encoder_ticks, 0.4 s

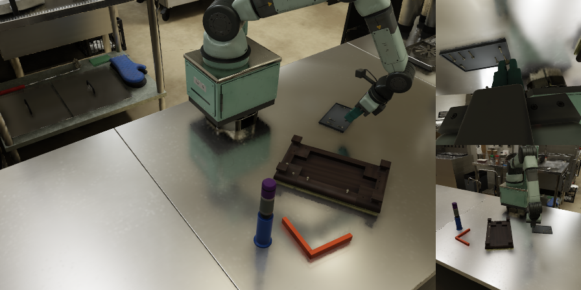R joints -38 60 0 89 11 60 11, 314 264 74, -47 -16 -87, 32 -95 0, 6. Camera 972 -709 882, -63 42 -65, 56 83 0
1616,2735,2051,3062,2171,2725,2176,6

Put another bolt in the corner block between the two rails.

1682,2642,2009,3199,2139,2487,2107,0
